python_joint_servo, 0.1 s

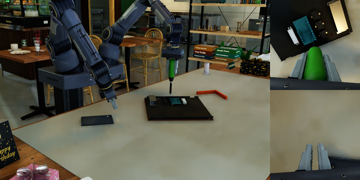R joints 13 48 3 106 8 29 -75, 442 -153 48, -2 44 -90, 84 -48 -25, 10. L joints -2 41 4 84 -26 59 -55, 538 190 179, -1 -1 -100, -96 -27 1, 31. Torso joints 533. Base. Camera 1395 -1073 546, -63 71 -30, 75 67 1
right.servo_j([0.221, 0.836, 0.044, 1.842, 0.143, 0.501, -1.316])
right.gripper.move(0.010)
left.servo_j([-0.031, 0.723, 0.071, 1.470, -0.457, 1.032, -0.966])
left.gripper.move(0.031)
torso.move(0.533)
base.move(0.000, 0.000, 0.000)

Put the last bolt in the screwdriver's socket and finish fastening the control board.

right.servo_j([0.153, 0.812, 0.008, 1.854, -0.043, 0.486, -1.482])
left.servo_j([-0.031, 0.721, 0.071, 1.468, -0.458, 1.034, -0.966])
left.gripper.move(0.000)
torso.move(0.531)
